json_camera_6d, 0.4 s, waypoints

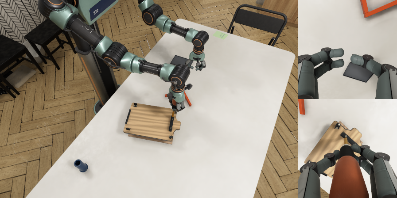R 131 38 996, 2 58 82, 54 68 -49, 18, tips 0 -22 144, 12 15 146, -12 12 146. L 291 -194 1254, 5 55 83, -99 -7 11, 11, tips 0 15 130, 12 -14 131, -12 -13 131. Base. Camera 1088, -5 -56 -83
{"right": {"position": [0.131, 0.038, 0.996], "rotation": [0.840, -0.453, 0.300, 0.543, 0.680, -0.493], "gripper": 0.018, "thumb": [0.000, -0.022, 0.144], "index": [0.012, 0.015, 0.146], "middle": [-0.012, 0.012, 0.146]}, "left": {"position": [0.291, -0.194, 1.254], "rotation": [-0.117, 0.832, -0.543, -0.992, -0.071, 0.106], "gripper": 0.011, "thumb": [0.000, 0.015, 0.130], "index": [0.012, -0.014, 0.131], "middle": [-0.012, -0.013, 0.131]}, "base": [0.000, 0.000, 0.000]}

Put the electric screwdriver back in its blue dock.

{"right": {"position": [0.131, 0.035, 0.991], "rotation": [0.840, -0.453, 0.300, 0.543, 0.680, -0.492], "gripper": 0.004, "thumb": [0.000, 0.009, 0.130], "index": [0.012, -0.011, 0.132], "middle": [-0.012, -0.012, 0.134]}, "left": {"position": [0.291, -0.194, 1.255], "rotation": [-0.122, 0.828, -0.547, -0.992, -0.078, 0.103], "gripper": 0.011, "thumb": [0.000, 0.014, 0.129], "index": [0.012, -0.015, 0.131], "middle": [-0.012, -0.013, 0.130]}, "base": [0.000, 0.000, 0.000]}
